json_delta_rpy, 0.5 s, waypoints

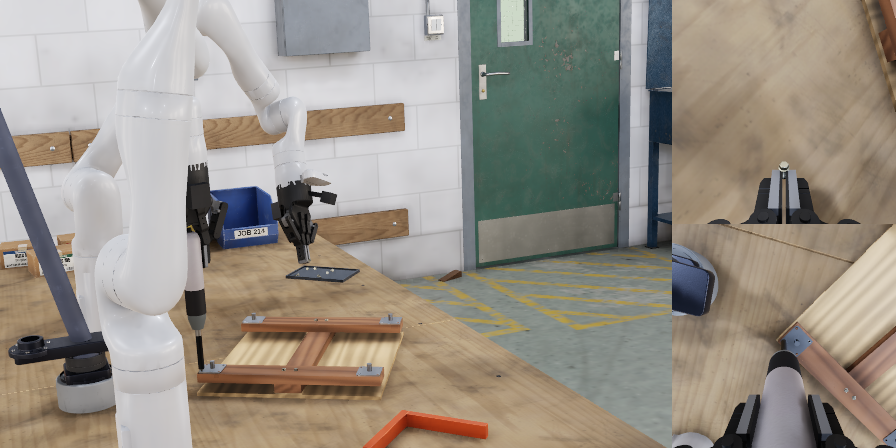R 176 -47 233, 0 0 -100, 97 26 0, 32. L 486 376 106, -4 -44 -90, -72 -61 33, 2. Camera -75 -1509 584, 31 93 -21, 94 -33 -5

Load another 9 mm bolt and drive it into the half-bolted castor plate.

{"right": {"position": {"x": -0.3, "y": -1.0, "z": -2.3}, "rotation": {"roll": 0.4, "pitch": 0.0, "yaw": 0.0}, "grip": 0.00}, "left": {"position": {"x": -57.8, "y": -63.8, "z": 11.6}, "rotation": {"roll": -9.4, "pitch": -14.8, "yaw": -20.8}, "grip": 0.01}}
